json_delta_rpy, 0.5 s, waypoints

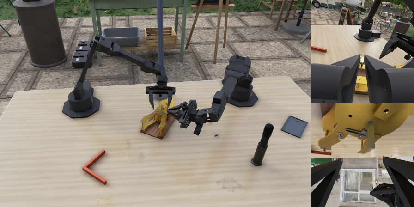R 260 -40 116, 84 -9 -54, 8 100 -5, 66. L 388 -16 189, -52 -81 -26, -85 52 9, 6. Camera 1282 -183 918, -79 9 -60, 11 99 0

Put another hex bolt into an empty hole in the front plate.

{"right": {"position": {"x": 0.0, "y": 0.1, "z": 0.1}}, "left": {"position": {"x": -25.1, "y": -27.1, "z": -77.1}, "rotation": {"roll": -4.7, "pitch": -2.4, "yaw": -2.4}, "grip": 0.00}}
